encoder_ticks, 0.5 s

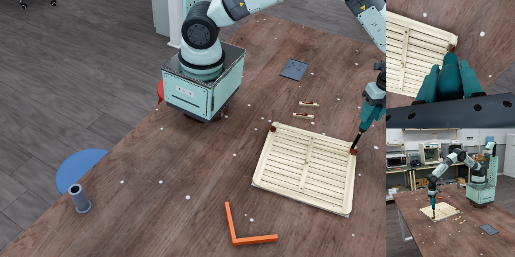R joints -20 51 -15 80 15 51 52, 567 78 184, 0 -1 -100, 78 63 0, 34. Camera 485 -837 903, -37 57 -73, 84 54 0
1819,2628,1875,2957,2214,2626,2644,34

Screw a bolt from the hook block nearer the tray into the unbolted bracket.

1820,2636,1878,2959,2216,2614,2642,0
